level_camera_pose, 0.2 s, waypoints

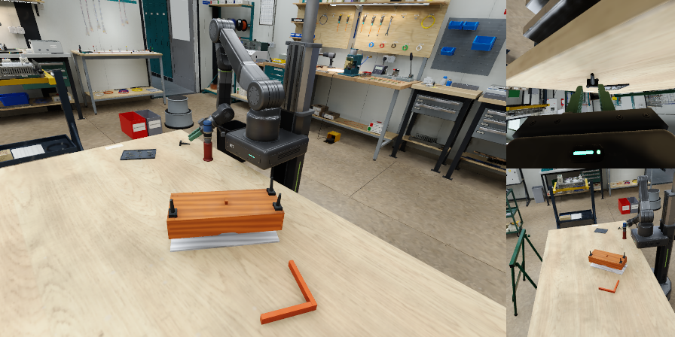R -289 513 1249, -78 58 -23, 29 0 -96, 28. Base. Camera 552, 3 48 88, 100 -7 0
R428628562422558477529500404028 B500500500

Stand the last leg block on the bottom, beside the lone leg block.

R425633560
